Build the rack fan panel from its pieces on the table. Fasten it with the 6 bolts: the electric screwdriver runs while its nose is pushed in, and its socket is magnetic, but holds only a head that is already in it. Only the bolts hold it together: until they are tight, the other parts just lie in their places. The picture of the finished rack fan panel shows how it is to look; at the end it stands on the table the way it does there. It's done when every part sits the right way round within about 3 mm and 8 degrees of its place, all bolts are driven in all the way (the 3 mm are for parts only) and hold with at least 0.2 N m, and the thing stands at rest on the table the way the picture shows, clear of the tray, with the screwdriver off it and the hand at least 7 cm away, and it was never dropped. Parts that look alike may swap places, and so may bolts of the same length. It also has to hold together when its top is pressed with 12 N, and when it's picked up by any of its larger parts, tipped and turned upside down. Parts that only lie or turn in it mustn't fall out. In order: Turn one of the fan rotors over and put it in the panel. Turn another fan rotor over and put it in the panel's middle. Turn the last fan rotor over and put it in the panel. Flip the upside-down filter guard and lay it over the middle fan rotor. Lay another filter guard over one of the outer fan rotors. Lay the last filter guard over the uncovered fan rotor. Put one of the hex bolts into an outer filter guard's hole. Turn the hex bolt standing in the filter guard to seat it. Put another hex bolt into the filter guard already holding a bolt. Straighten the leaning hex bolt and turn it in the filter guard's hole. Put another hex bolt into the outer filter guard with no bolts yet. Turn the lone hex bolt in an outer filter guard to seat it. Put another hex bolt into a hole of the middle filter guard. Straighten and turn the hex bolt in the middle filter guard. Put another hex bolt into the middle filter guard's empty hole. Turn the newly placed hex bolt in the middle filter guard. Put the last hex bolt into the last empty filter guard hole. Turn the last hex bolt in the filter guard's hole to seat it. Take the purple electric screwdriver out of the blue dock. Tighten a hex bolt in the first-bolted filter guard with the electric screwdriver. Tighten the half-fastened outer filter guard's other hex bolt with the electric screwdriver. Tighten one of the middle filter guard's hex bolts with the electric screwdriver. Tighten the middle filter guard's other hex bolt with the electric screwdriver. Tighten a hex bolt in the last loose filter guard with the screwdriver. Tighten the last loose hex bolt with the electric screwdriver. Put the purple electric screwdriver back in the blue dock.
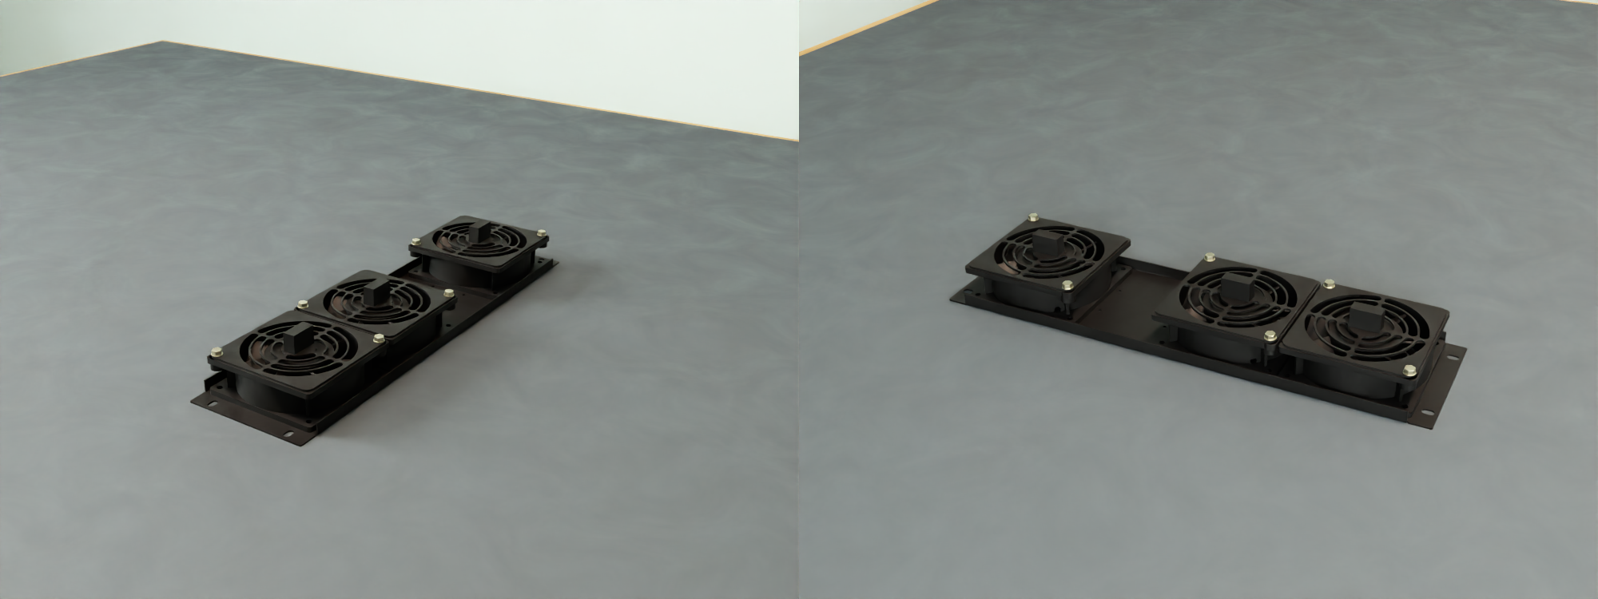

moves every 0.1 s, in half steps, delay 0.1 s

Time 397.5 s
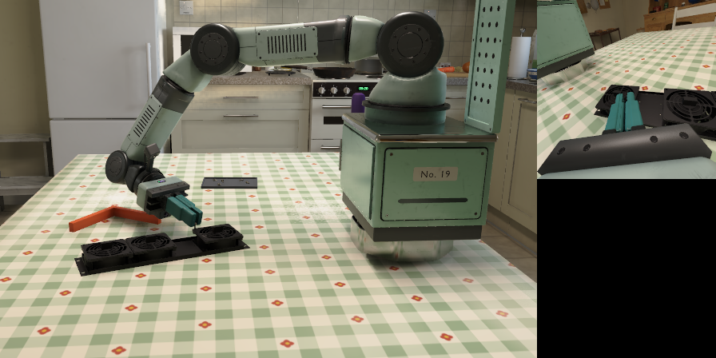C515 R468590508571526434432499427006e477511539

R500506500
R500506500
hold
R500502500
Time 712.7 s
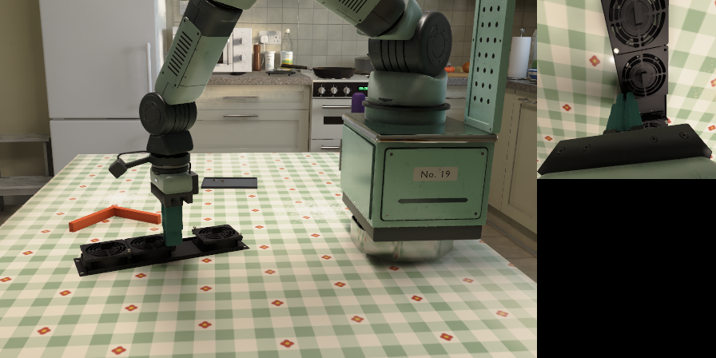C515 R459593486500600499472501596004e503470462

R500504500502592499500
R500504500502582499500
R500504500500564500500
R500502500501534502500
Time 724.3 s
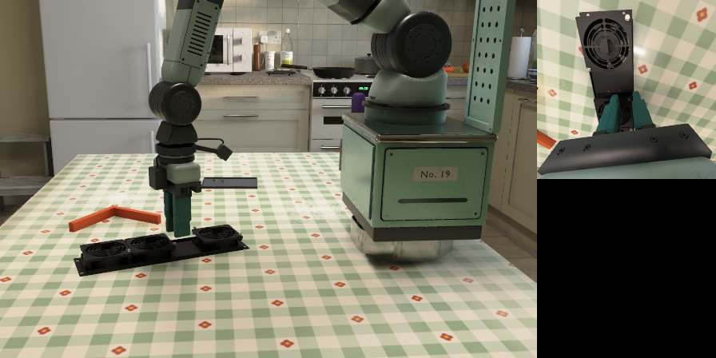C515 R461589489499600500565500424023e491456504

R503500501500454500500
R501500502500464500500
R501500502500478500500
R500500500500490500500
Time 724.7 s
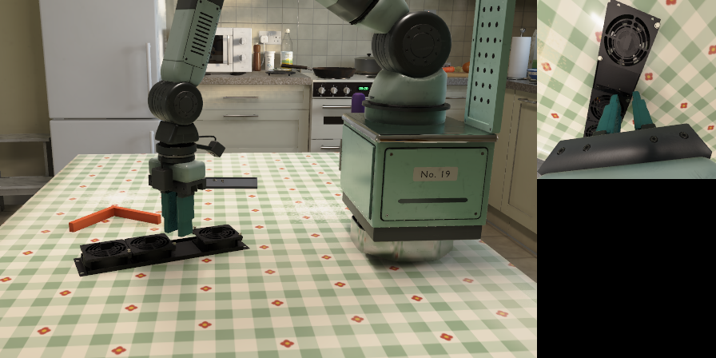C515 R461589489499600500583500444023e490456506

R500500500500496500500
hold
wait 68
R500500500500500500489
R500506500500498500500
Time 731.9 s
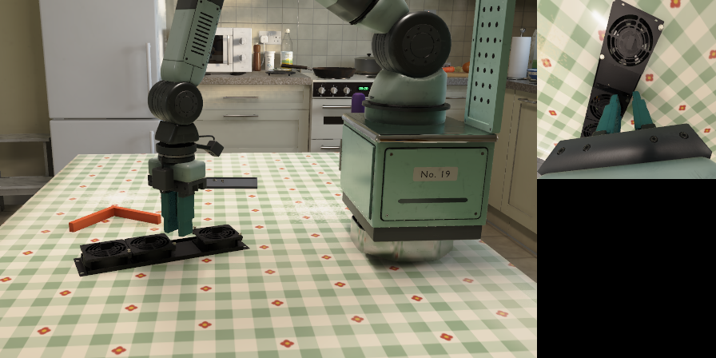C515 R461589489499600500584500445023e490456507

R500512500500496500500
R500518500500496500500
R500520500500496500500
R500518500
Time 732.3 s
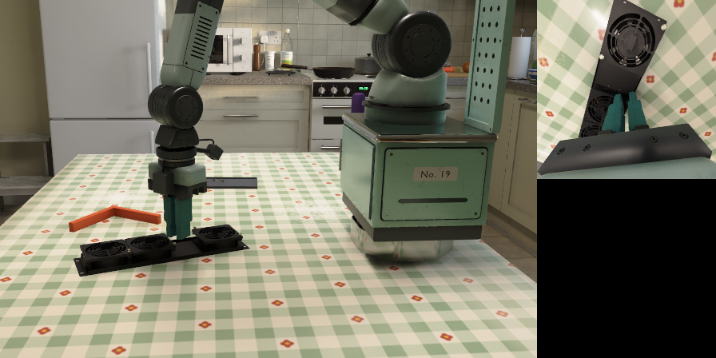C515 R461592489500600500585500447012e489458506

R500510500500498500500
R500504500
R500502500500500500487
hold
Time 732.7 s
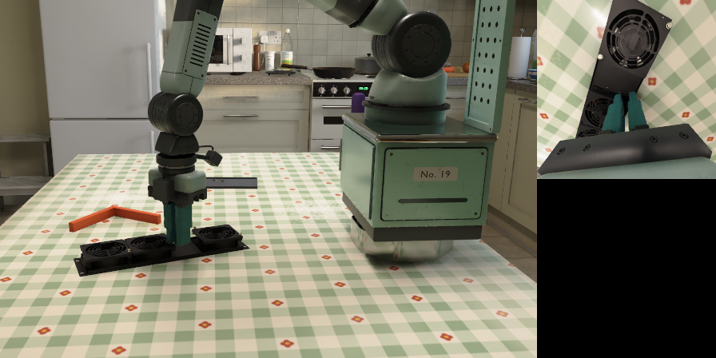C515 R461594489500600500586500448012e488460506

hold
hold
hold
hold
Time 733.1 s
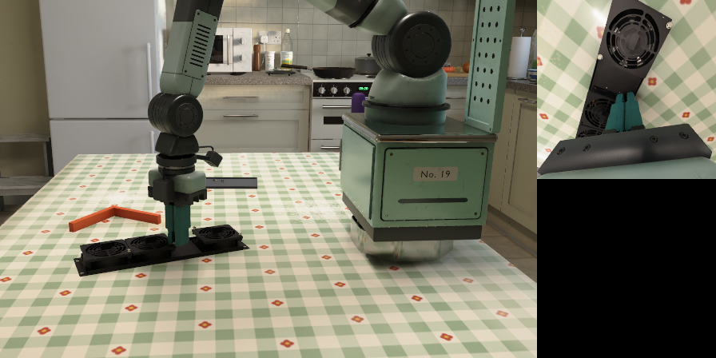C515 R461594489500600500586500448006e488460506

hold
hold
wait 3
R500498500505500496500
R500498500512500492500
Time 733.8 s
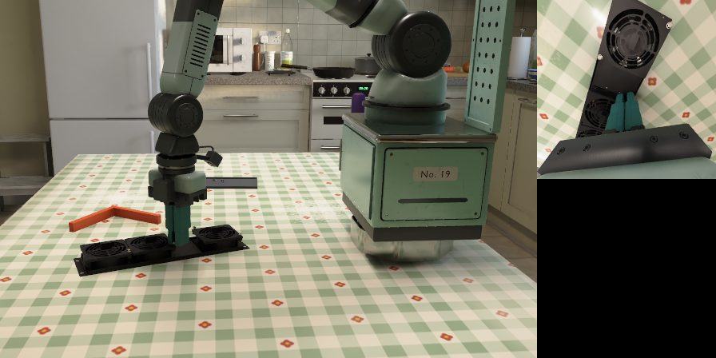C515 R461594489500600500585500448006e488460506

R499496498519500489500
R499496498525500486500
R498496501526500486500
R499496498527500483500
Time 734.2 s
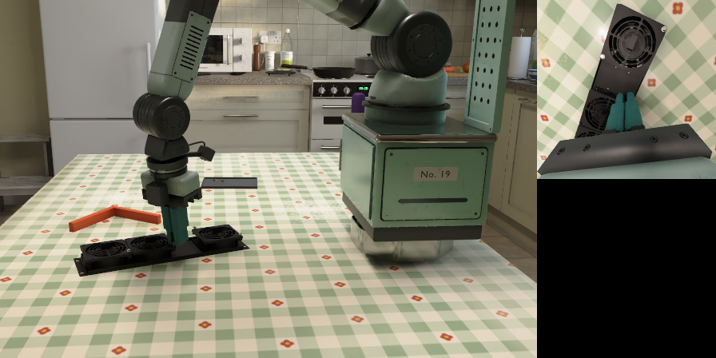C515 R461594489509599514585500448006e488462500

R499494498529500482500
R499494498529500482500
R499494498526500484500
R499492498523500487500
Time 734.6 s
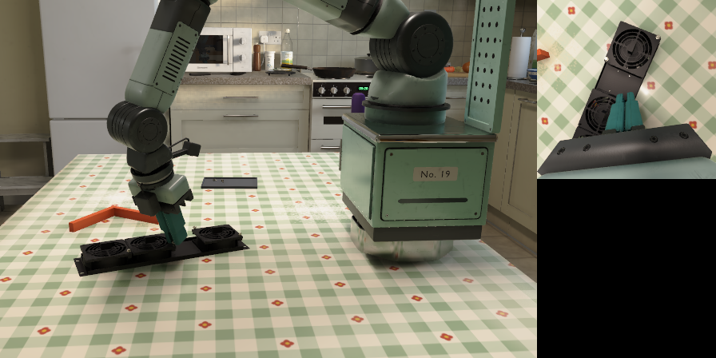C515 R461592489521592534585500448006e487468491

R500492500516500492500
R499494498509500496500
hold
hold
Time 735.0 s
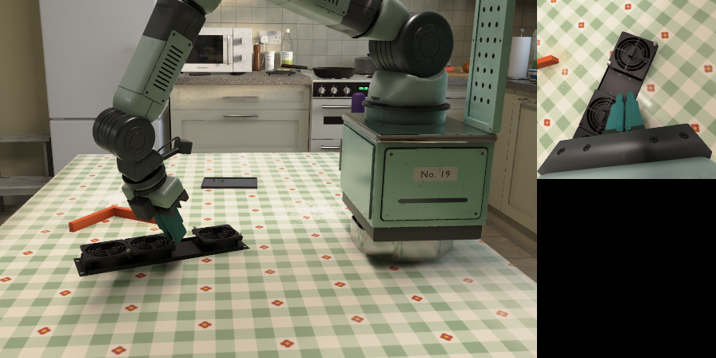C515 R461591489526586543585500448006e487473486

hold
hold
Re503500492
hold
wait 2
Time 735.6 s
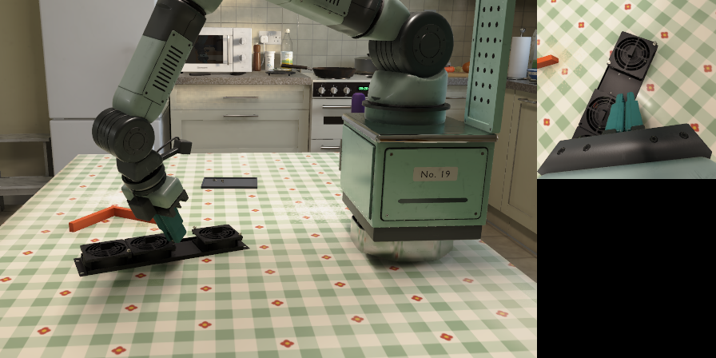C515 R461591489526586543585500448006e487473485

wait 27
R501500502
hold
hold
R498500501
R498504501
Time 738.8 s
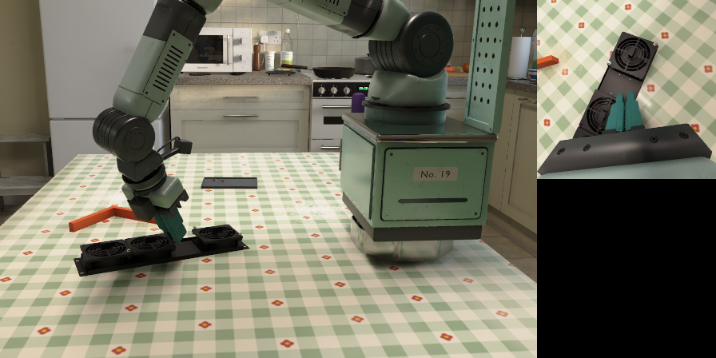C515 R461591489526587543585500448006e487473485

R500506500
R500506500
R500504500
R500506500
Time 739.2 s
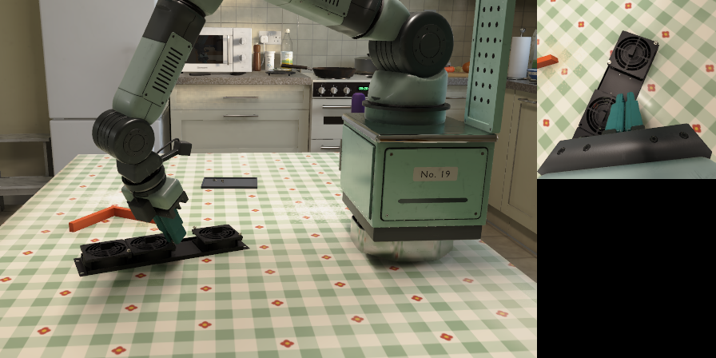C515 R461592489526586543585500448006e487474485

R500500500
hold
hold
hold
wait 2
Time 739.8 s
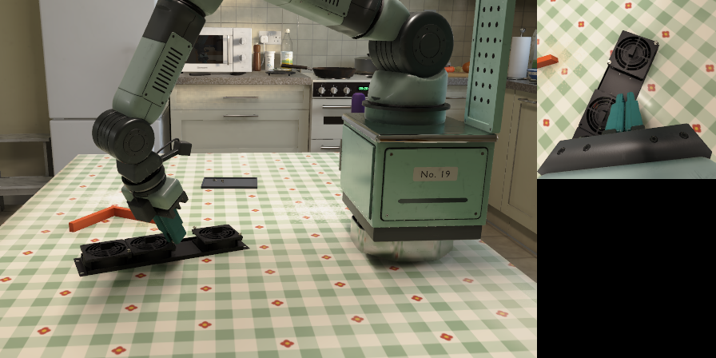C515 R461592489526587543585500448006e487474485

hold
R500498500
R500496500
R500496500
hold
R500498500
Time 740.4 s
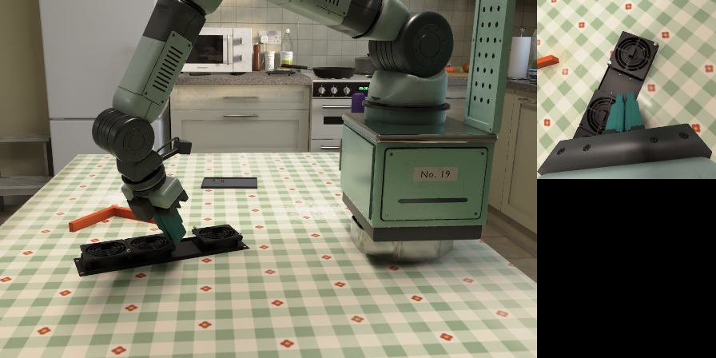C515 R461591489526587543585500448006e487473485

hold
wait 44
R501500502
hold
R500502500
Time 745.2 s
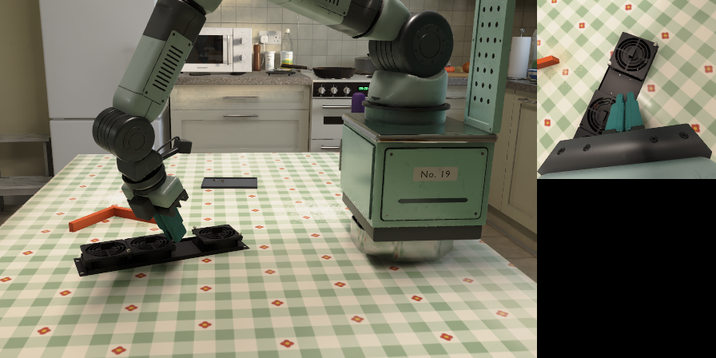C515 R461591489526586543585500448006e487473485

R500504500
R502506499
R500506500
R499506498
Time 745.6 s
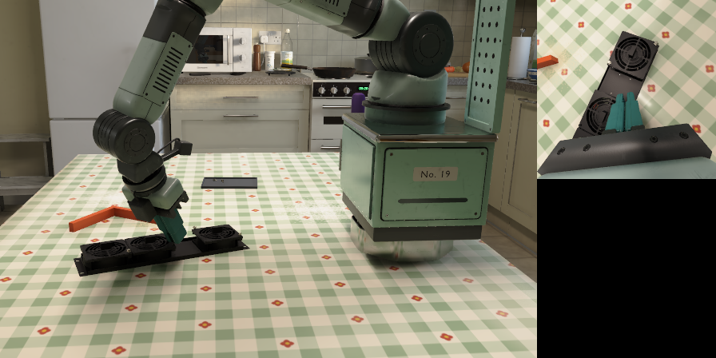C515 R461591489526586543585500448006e487473485

R500500500
hold
hold
hold
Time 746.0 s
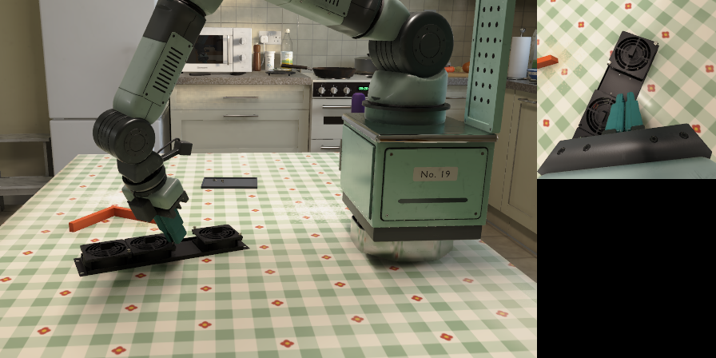C515 R461591489526587543585500448006e487473485

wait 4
R500498500
R501496502
R501496502
hold
hold
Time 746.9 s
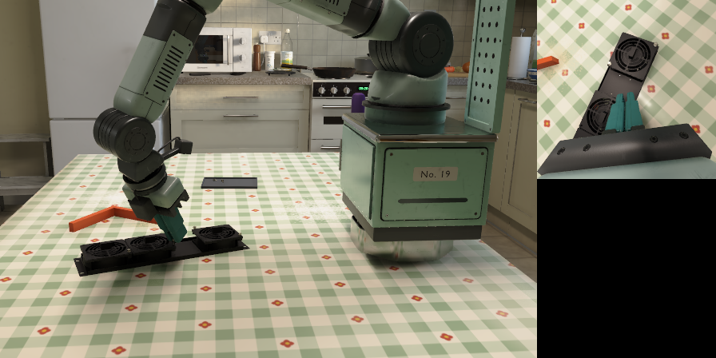C515 R461591489526587543585500448006e487473485

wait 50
R499498498
hold
R499500498
R499502498
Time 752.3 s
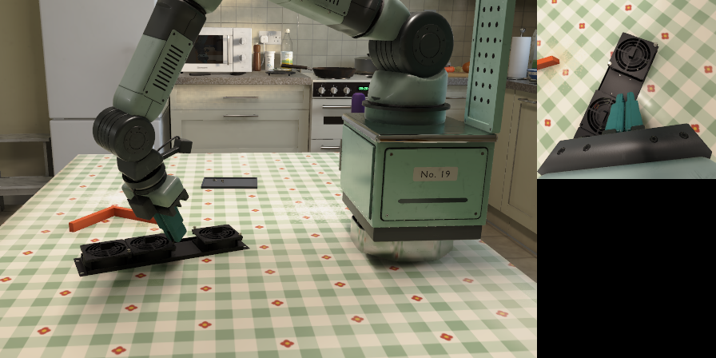C515 R461591489526587543585500448006e487473485

R501504497
R502506499
R500506500
R500504500
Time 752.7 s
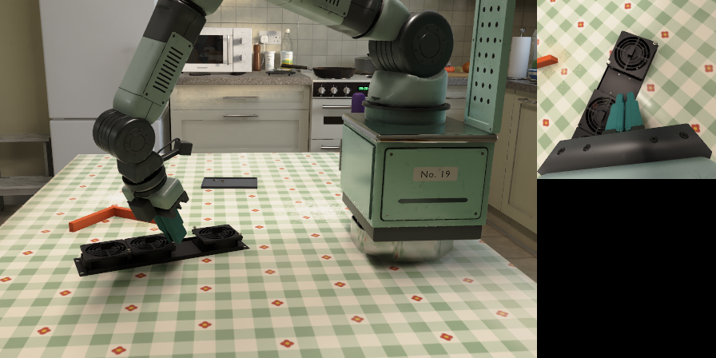C515 R461592489526587543585500448006e487474485

R500504500
R500504500
R500504500
hold
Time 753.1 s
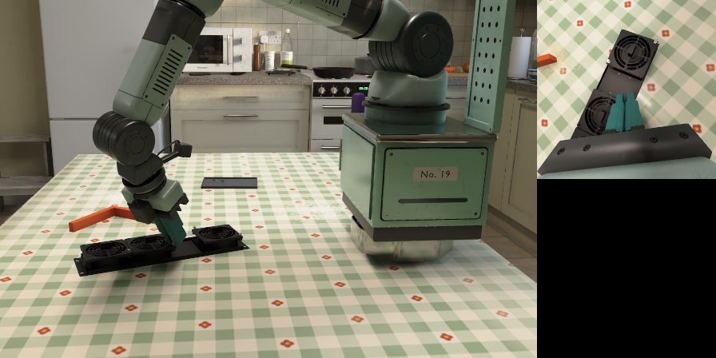C515 R461592489526587543585500448006e487474485

hold
hold
hold
hold
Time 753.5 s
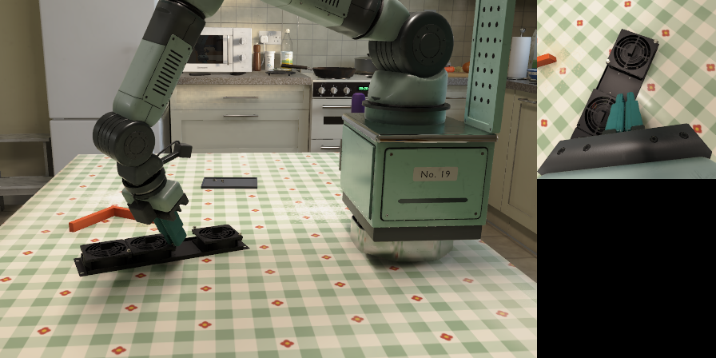C515 R461592489526587543585500448006e487474484

hold
hold
R498502501
hold
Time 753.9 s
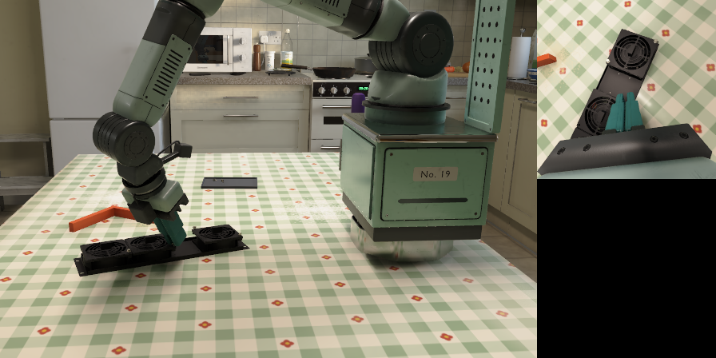C515 R461592489526586543585500448006e487474485

R500502500
R501502497
hold
R503502501
